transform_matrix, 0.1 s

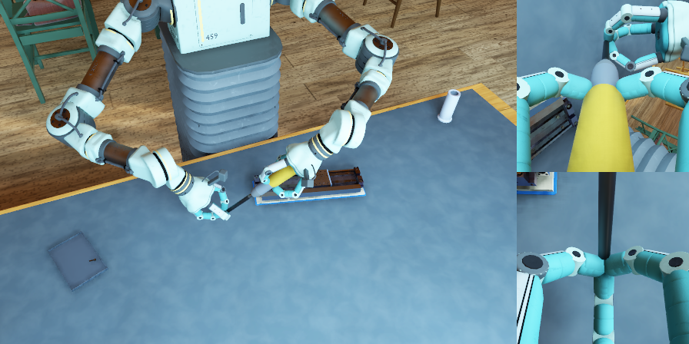R 518 -156 55, 15 57 -81, 75 -60 -28, 0, tips 0 -6 134, 7 5 134, -6 5 132. L 549 -45 159, -18 -70 -69, 16 -71 68, 24, tips 0 21 132, 17 -9 132, -18 -11 132. Base. Camera 1218 -331 986, -63 24 -73, 36 93 0
right matrix: 0.644 0.750 0.153 0.518 0.564 -0.600 0.568 -0.156 0.518 -0.279 -0.809 0.055; gripper: 0.000; thumb: 0.000 -0.006 0.134; index: 0.007 0.005 0.134; middle: -0.006 0.005 0.132
left matrix: 0.970 0.165 -0.177 0.549 -0.007 -0.713 -0.701 -0.045 -0.242 0.682 -0.691 0.159; gripper: 0.024; thumb: 0.000 0.021 0.132; index: 0.017 -0.009 0.132; middle: -0.018 -0.011 0.132
base: 0.000 0.000 0.000

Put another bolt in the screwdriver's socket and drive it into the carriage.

right matrix: 0.648 0.748 0.147 0.519 0.572 -0.604 0.555 -0.156 0.504 -0.275 -0.819 0.056; thumb: 0.000 -0.001 0.131; index: 0.001 0.001 0.129; middle: -0.003 0.001 0.129
left matrix: 0.874 0.451 -0.183 0.549 0.210 -0.690 -0.693 -0.045 -0.438 0.567 -0.697 0.159; gripper: 0.010; thumb: 0.001 0.007 0.122; index: -0.004 0.004 0.115; middle: -0.003 -0.001 0.120
